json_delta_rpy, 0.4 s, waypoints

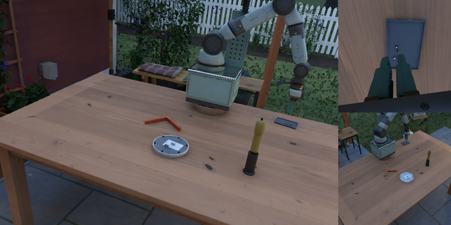R -21 418 90, 0 -1 -100, -100 -5 0, 12. Camera 1514 310 696, -84 -31 -44, -38 92 8

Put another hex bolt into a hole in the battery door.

{"arm": {"position": {"x": -4.7, "y": 3.1, "z": -14.8}, "rotation": {"roll": 0.2, "pitch": 0.1, "yaw": 0.0}}}
